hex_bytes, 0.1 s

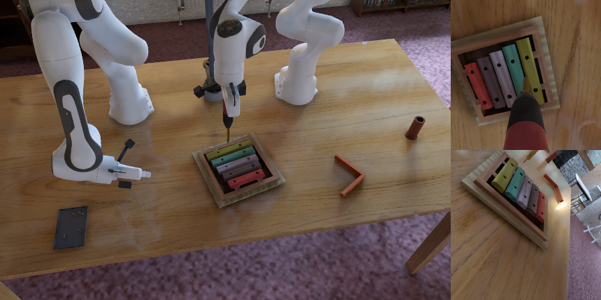R -261 1018 746, 91 39 15, 41 -71 -58, 12. L 11 854 907, 0 100 0, -16 0 99, 35. Camera 1137, 0 77 64, 100 0 0

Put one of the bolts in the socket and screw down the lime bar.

7B47E87978717C1677D9F75F851846800800800AF1
